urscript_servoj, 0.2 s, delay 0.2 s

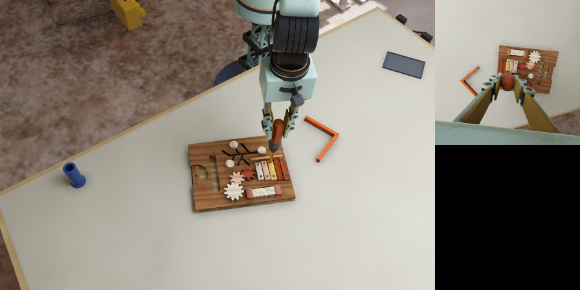R joints 37 49 104 0 26 -10, 649 -465 222, 2 -1 -100, -46 -89 0, 33. Torso joints 295. Base. Camera 1098 -937 1103, -47 29 -83, 54 84 -1
servoj([0.6450, 0.8485, 1.8221, 0.0047, 0.4621, -0.1809])
rq_move(207)
set_torso([0.295])
set_base([0.000, 0.000, 0.0000])

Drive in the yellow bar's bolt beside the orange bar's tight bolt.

servoj([0.6450, 0.8486, 1.8206, 0.0032, 0.4649, -0.1792])
rq_move(255)
